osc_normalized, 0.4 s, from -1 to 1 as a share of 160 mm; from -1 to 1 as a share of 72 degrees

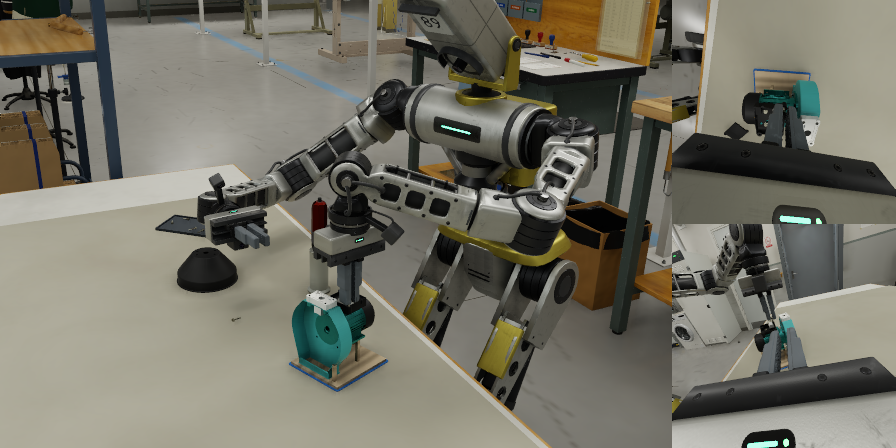R 528 -107 173, 17 99 3, 99 -17 0, 10. L 515 121 146, 0 0 -100, 100 -9 0, 6. Base. Camera 1278 920 724, -62 -68 -38, -74 67 1

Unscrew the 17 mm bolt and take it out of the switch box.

[0.000, 0.000, 0.000, 0.000, 0.000, 0.000, 0.81, -0.002, 0.000, 0.019, 0.000, 0.000, 0.144, 0.90, 0.000, 0.000, 0.000]
